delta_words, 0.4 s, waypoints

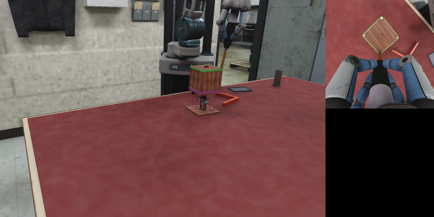R 264 75 1030, -12 99 5, 88 8 46, 25, tips 0 -20 156, 22 0 157, 0 24 157, -22 0 156. Base. Camera 1169, 1 36 93, 100 -2 0

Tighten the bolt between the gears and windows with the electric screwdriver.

R right 22 down 4 away 52 tipnear 22 ccw 1 tipleft 10 close 15t500525485i463500474m500460473r537500475 B500500500
